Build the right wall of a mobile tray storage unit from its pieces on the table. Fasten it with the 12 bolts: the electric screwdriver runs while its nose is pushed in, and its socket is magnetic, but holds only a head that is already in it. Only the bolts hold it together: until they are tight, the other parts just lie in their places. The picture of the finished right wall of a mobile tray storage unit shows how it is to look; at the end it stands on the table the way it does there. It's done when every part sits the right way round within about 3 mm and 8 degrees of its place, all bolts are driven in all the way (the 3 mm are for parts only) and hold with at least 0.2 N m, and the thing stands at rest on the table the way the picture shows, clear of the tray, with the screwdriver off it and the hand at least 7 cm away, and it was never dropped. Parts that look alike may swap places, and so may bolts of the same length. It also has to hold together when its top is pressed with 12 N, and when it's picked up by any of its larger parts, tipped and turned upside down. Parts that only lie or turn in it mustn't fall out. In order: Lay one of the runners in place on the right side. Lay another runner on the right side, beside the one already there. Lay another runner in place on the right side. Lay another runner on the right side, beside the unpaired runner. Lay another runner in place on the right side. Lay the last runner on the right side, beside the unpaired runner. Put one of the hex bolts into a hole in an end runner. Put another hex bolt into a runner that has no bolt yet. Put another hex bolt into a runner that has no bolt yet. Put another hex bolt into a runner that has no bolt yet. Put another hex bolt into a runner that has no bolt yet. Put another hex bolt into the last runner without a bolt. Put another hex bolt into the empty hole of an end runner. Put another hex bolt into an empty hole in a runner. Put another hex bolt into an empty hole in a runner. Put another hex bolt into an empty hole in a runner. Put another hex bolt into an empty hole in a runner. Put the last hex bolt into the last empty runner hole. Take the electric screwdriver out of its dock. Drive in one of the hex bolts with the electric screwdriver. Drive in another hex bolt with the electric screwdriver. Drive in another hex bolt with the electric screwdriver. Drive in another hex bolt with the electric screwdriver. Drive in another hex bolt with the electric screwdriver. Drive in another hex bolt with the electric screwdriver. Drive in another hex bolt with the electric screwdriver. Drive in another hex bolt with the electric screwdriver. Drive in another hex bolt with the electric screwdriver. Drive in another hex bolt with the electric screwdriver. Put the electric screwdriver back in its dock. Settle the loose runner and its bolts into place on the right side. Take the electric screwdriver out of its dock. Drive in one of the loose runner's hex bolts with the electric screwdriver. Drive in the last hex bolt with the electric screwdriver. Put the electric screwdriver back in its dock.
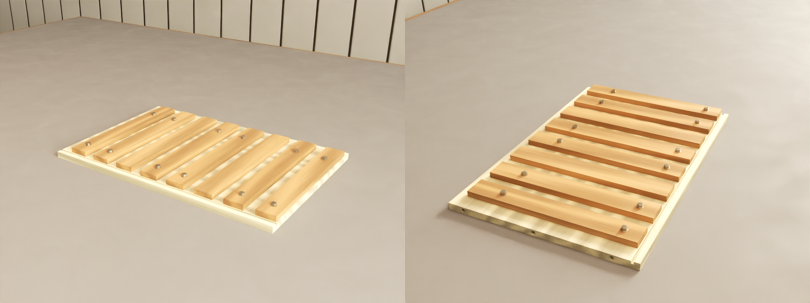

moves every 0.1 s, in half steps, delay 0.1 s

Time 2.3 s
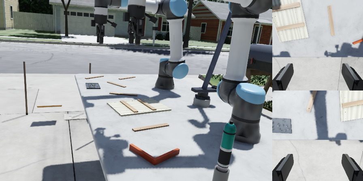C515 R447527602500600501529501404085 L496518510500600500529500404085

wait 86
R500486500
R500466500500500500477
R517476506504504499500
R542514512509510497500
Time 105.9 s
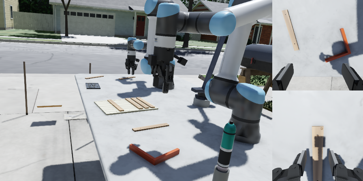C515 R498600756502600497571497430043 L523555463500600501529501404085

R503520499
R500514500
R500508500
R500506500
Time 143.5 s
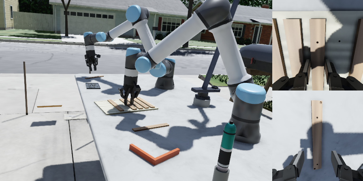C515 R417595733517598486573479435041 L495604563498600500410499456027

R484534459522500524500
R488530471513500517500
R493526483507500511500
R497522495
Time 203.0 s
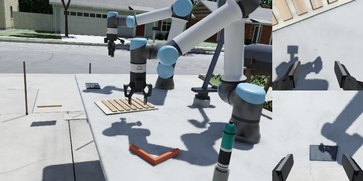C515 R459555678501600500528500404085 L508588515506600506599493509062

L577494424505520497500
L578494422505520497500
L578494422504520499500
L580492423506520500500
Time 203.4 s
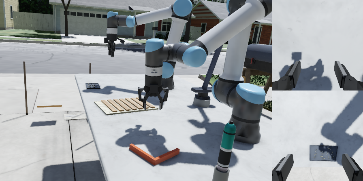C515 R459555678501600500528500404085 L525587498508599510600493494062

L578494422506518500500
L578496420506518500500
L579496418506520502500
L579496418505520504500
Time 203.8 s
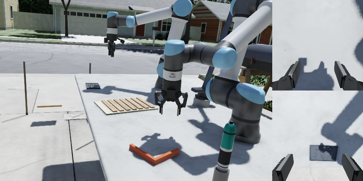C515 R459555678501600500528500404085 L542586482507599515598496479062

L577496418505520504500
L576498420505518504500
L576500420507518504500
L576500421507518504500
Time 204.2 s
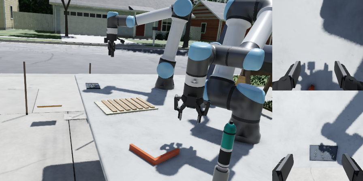C515 R459555678501600500528500404085 L558585464504598519594503466062

L578500422504520506500
L578500422504520508500
L576500420504518508500
L576502421504518508500
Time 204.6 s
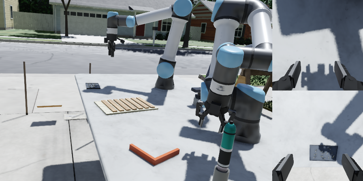C515 R459555678501600500528500404085 L575586447500597524588511453062

L576504421503518509500
L577504418503518511500
L576504420501518511500
L578506422501518511500
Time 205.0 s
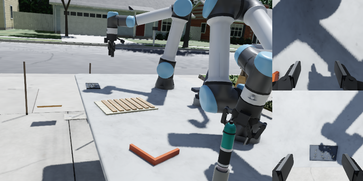C515 R459555678501600500528500404085 L591586431495596527579521442062

L580508421500518513500
L578508422500518513500
L576508421498518514500
L573508423496516513500
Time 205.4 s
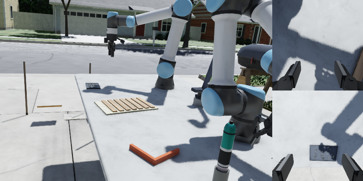C515 R459555678501600500528500404085 L608588414488595529568529432062

L566508431496514511500
L559508439497512510500
L547508452497510510500
L535506463498508508500
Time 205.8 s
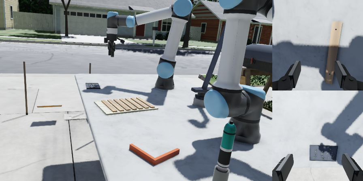C515 R459555678501600500528500404085 L621589400482594529558534425062

L526504473499506504500
L516502482499504502500
L507502492
hold
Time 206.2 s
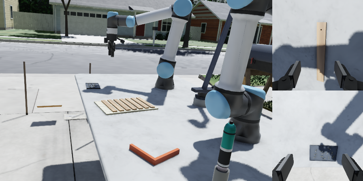C515 R459555678501600500528500404085 L626590394480594529553535423062

L500500500
hold
hold
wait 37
L499504502496500499480
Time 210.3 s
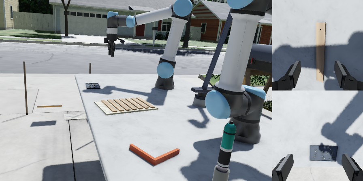C515 R459555678501600500528500404085 L626590394480594529553535423062

L496512505490500493500
L491522508482500486500
L488532511473500481500
L487536513469500479500
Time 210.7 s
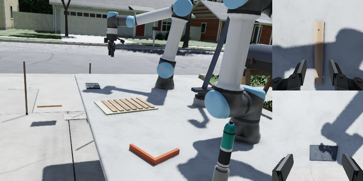C515 R459555678501600500528500404085 L625594395487597519555524420042

L490536511473502481500
L493532508480500485500
L494528504486500491500
L497524503
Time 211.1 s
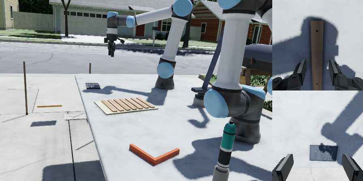C515 R459555678501600500528500404085 L623601397499600502557503418042

L499520502
L499516502
L500510500
L500506500
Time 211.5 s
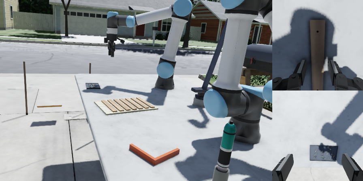C515 R459555678501600500528500404085 L623605398500600501556501417042

L500504500
L500504500498500499480
hold
L500500500500500500500
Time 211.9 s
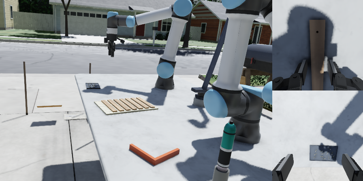C515 R459555678501600500528500404085 L623606398500600500556500417026

hold
hold
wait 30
L500496500
L500478500
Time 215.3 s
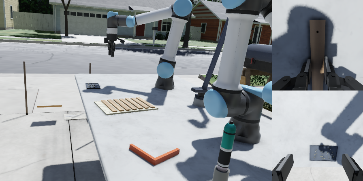C515 R459555678501600500528500404085 L623606398500600500556500417023

L494456504500498500500
L477444520500494500500
L457446541500490500500
L439462558502486501500
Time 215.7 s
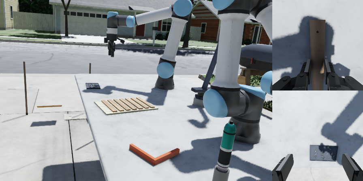C515 R459555678501600500528500404085 L619597401500600499559500419023

L425478568502482501500
L422488572502480501500
L419488575502480501500
L419490575502480501500
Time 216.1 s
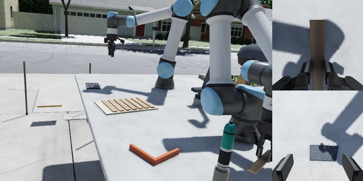C515 R459555678501600500528500404085 L604592415500600499569499428023

L419490575501480503500
L421490575501480503500
L422490574502482501500
L419490575502480501500
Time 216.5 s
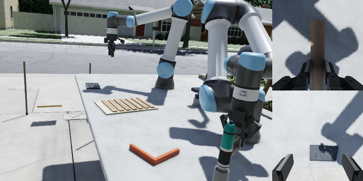C515 R459555678501600500528500404085 L587589432501600499579499439023

L422492574501480503500
L422494574501480503500
L422496574503480503500
L419496575503480503500
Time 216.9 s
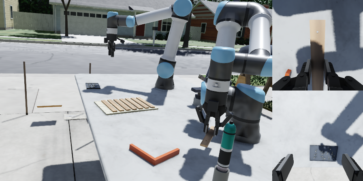C515 R459555678501600500528500404085 L570588448501600499587499452023

L419496575501482503500
L419496577501482503500
L419498577501480503500
L417498574501480503500
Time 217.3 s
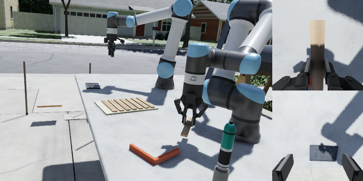C515 R459555678501600500528500404085 L553587464501600499594499465023

L419500575503480503500
L419500575503480503500
L419500577502480501500
L417502576502480501500
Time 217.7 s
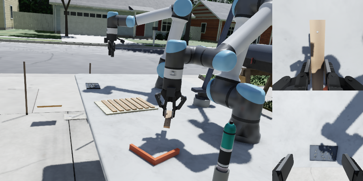C515 R459555678501600500528500404085 L535586480501600499598499479023

L417504576501482503500
L418504572503482503500
L417502574503480503500
L419504575501480503500
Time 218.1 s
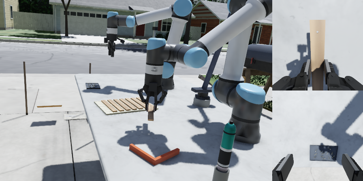C515 R459555678501600500528500404085 L518587496501600499600499494023

L419506577501480503500
L419508575501480503500
L419508575502480501500
L419510577502480501500
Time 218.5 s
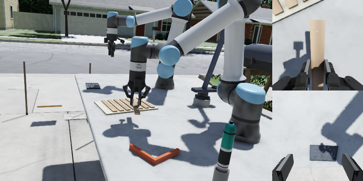C515 R459555678501600500528500404085 L501587513501600499600499509023

L417512576503480503500
L419512575501480503500
L419514575502480501500
L419514575501480503500
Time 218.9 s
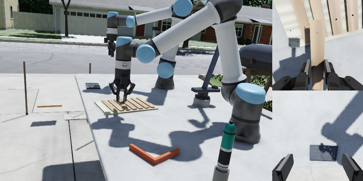C515 R459555678501600500528500404085 L484589529501600499597499524023

L419514575501482503500
L420514573501482503500
L426516567502482501500
L437520558502484501500
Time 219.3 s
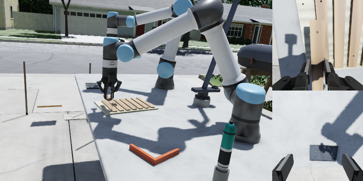C515 R459555678501600500528500404085 L467592544501600499593499537023

L452524545501488503500
L471530524
L489534509
L497530501
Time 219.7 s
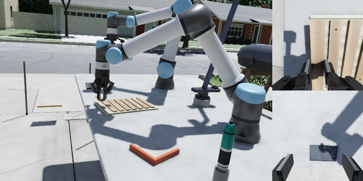C515 R459555678501600500528500404085 L458597553501600499590499544023

L500520500
L501514498
L500510500
L500506500
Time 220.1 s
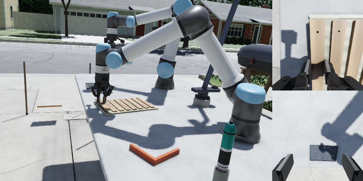C515 R459555678501600500528500404085 L458601553500600500590500544023

hold
hold
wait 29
L500500500501498498500
L501502498
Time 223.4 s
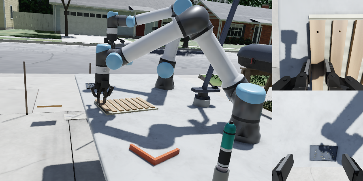C515 R459555678501600500528500404085 L458602553500600500590500544023

L501506498
L500508500
L500506500
L500504500
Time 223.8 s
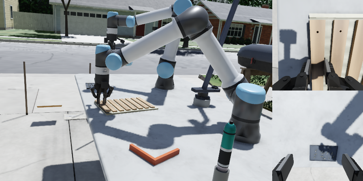C515 R459555678501600500528500404085 L458603552501600500590499545023

L500504500
L500504500
L500504500
hold
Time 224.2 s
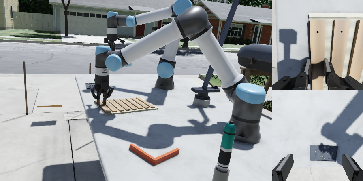C515 R459555678501600500528500404085 L458604552501600500590499545023

L500504500
hold
L500504500
hold
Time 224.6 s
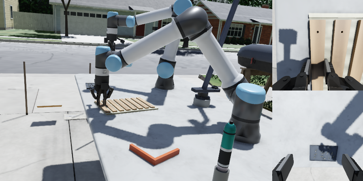C515 R459555678501600500528500404085 L458604552501600500590499544023

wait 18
L500502500500500500503
hold
hold
hold
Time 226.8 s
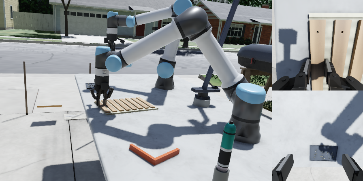C515 R459555678501600500528500404085 L458605552501600500590499544026

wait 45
R500492500 L500490500
R502472501 L500470500
R492470493500500500475 L507450490500506500500
R467494479 L524438470500518500500
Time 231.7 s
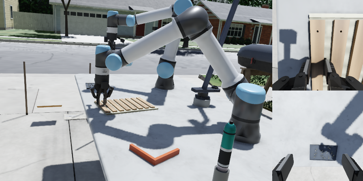C515 R459552678501600500528500404085 L458602552501600500590499544026

R447528468501502498500 L537436449500528500540
R440556466500504500500 L548440436500536500540
R440572464 L553446427500540500540
R442578465499502502500 L554448423500542500523
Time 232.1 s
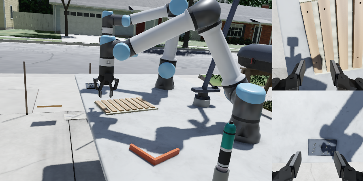C515 R449557673501600501527500404060 L466588543500600500596500526062

R444580465501504503500 L555450421499544497500
R447582468 L555452421499544497500
R451580470499502502500 L555454419499544497500
R458570474 L557458420499544497500
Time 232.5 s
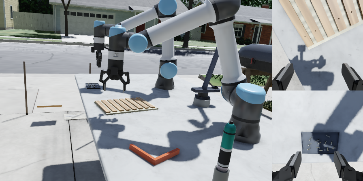C515 R437574665502600501525501403060 L478577526500600500600500494085

R465560478 L558458418498544499500
R473548485499502502500 L560462418498546499500
R481538488 L561464417499546497500
R486526491 L560466418499546497500
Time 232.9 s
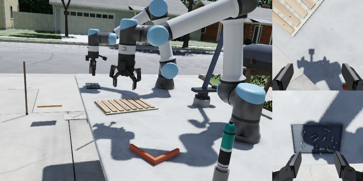C515 R429587660502600501524501403060 L490568508499600500592501461085

R491518495 L561468417499546497500
L559470414499546497500
L562474413499548497500
L561476415498546499500
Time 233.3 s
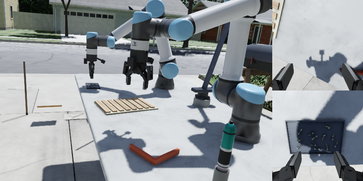C515 R427591659501600501524501403060 L503561490500600500573501431085

L560480418498544499500
R500500500 L553484427499540497500
L546488435499536497500
L536492448498528499500
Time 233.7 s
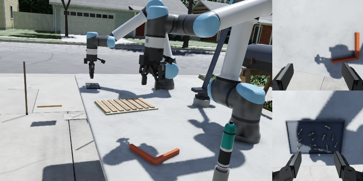C515 R427591659501600501524500403060 L516557473499600501546501411085

L527496462498520499500
L519496473499514497500
L512496483499508497500
hold
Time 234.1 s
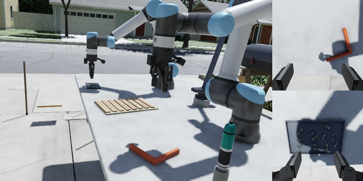C515 R427591659501600501524501403060 L522555464499600501531501405085

hold
hold
hold
hold
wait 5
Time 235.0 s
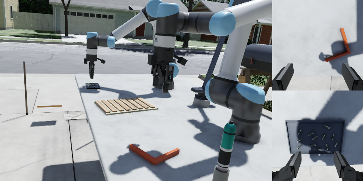C515 R427591659501600501524501403060 L523555463500600500529500404085

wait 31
R500500500500500500472
R508506496500508500500
R518514491500522500500
R526526490500532500500
R529536488500536500500
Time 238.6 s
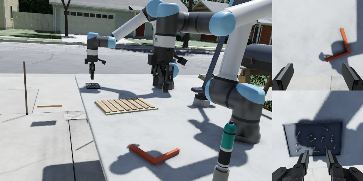C515 R429593658501600501516501401032 L523555463500600500529500404085

R525538489500530500500
R517532493500518500500
R508524496500508500500
R503516499
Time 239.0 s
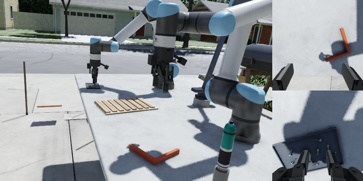C515 R434600656501600501495501400032 L523555463500600500529500404085

R500508500
R500502500
hold
hold
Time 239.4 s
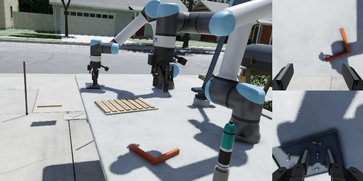C515 R434602656501600501494501400032 L523555463500600500529500404085

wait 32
R500500500499502502479
R500500500499504502500
R500502500500504500500
R500506500500504500500
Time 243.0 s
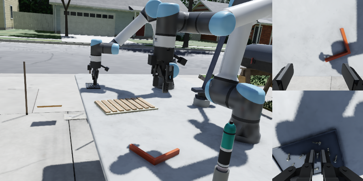C515 R434602656500600501492501400011 L523555463500600500529500404085

R500508500
R500510500
R500510500
R500508500
